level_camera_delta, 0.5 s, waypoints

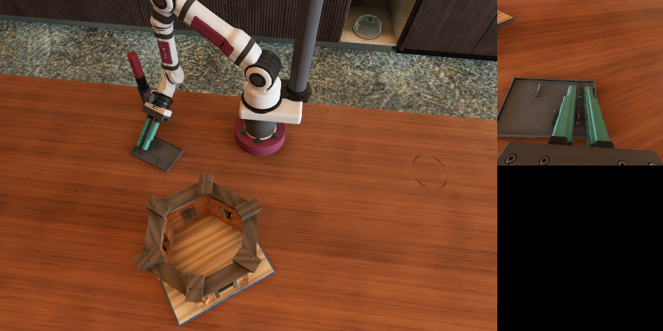R -338 910 649, -42 57 -70, -86 0 52, 12. Camera 936, 0 85 53, 100 0 0

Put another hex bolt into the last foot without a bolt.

R499510499500499501500
